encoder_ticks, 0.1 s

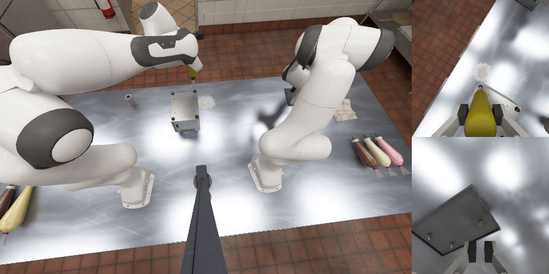R joints -10 27 -23 134 26 24 -105, 467 -660 52, 0 0 -100, -77 63 0, 11. L joints -20 -11 56 128 34 36 -46, 511 -6 364, 23 -41 -88, -87 -50 0, 32. Camera -102 -6 889, 39 -4 -92, -11 -99 0
1934,2351,1786,3572,2344,2317,848,11,1825,1928,2684,3508,2434,2459,1523,32

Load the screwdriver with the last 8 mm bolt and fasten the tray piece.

1934,2351,1786,3572,2344,2317,848,11,1826,1923,2685,3512,2429,2458,1528,0
